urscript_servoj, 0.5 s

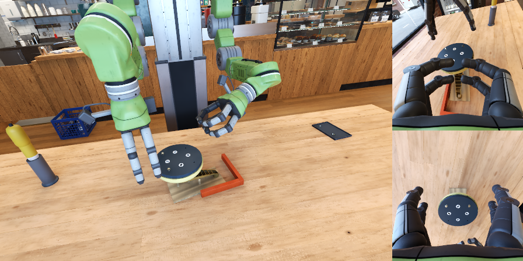R joints -5 32 18 65 66 -155 -124, 613 -150 165, 0 0 -100, -97 -26 0, 126, tips 18 -74 146, 18 74 147, -18 74 147, -18 -74 147. L joints 4 -22 55 64 90 -89 24, 540 11 165, 37 -84 -40, -92 -28 -27, 11, tips 18 14 131, 18 -14 131, -18 -14 131, -18 14 131. Torso joints 716. Base. Camera 971 -53 437, -84 8 -53, 14 99 -7
servoj([-0.0893, 0.5597, 0.3209, 1.1320, 1.1488, -2.6966, -2.1647]) # right
rq_move(0) # right
set_thumb([0.018, -0.074, 0.146]) # right
set_index([0.018, 0.074, 0.147]) # right
set_middle([-0.018, 0.074, 0.147]) # right
set_ring([-0.018, -0.074, 0.147]) # right
servoj([0.0684, -0.3828, 0.9616, 1.1146, 1.5683, -1.5528, 0.4143]) # left
rq_move(232) # left
set_thumb([0.018, 0.014, 0.131]) # left
set_index([0.018, -0.014, 0.131]) # left
set_middle([-0.018, -0.014, 0.131]) # left
set_ring([-0.018, 0.014, 0.131]) # left
set_torso([0.716])
set_base([0.000, 0.000, 0.0000])

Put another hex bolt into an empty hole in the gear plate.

servoj([-0.0896, 0.5605, 0.3195, 1.1322, 1.1467, -2.6952, -2.1659]) # right
set_thumb([0.018, -0.074, 0.147]) # right
servoj([0.2774, -0.4946, 1.0440, 1.2544, 1.4005, -1.8038, 0.3062]) # left
set_thumb([0.018, 0.013, 0.131]) # left
set_middle([-0.018, -0.014, 0.130]) # left
